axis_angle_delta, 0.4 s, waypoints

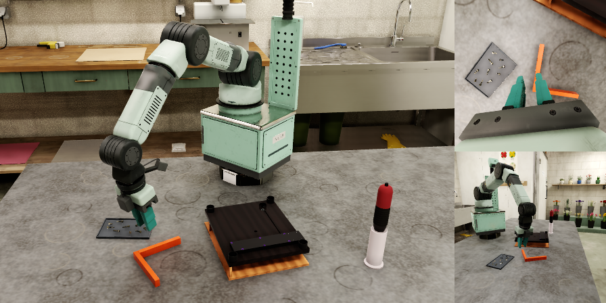R 527 73 90, -26 -1 -97, -1 100 -1, 24. Camera 1141 840 712, -71 -58 -40, -63 78 0

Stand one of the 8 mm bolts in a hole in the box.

position: 0.6 -0.9 -0.1; rotation: 0.13 0.19 -0.97 3.1
